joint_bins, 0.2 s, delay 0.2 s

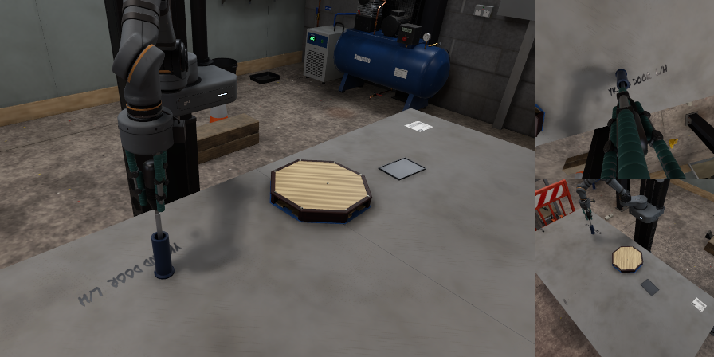R joints 38 -3 33 95 -18 63 -76, 495 -312 216, -5 2 -100, 43 -90 -4, 35. Torso joints 791. Base. Camera 1184 -618 715, -63 58 -52, 66 75 4

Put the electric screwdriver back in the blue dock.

127 129 136 133 133 112 133 52 128 128 128 128
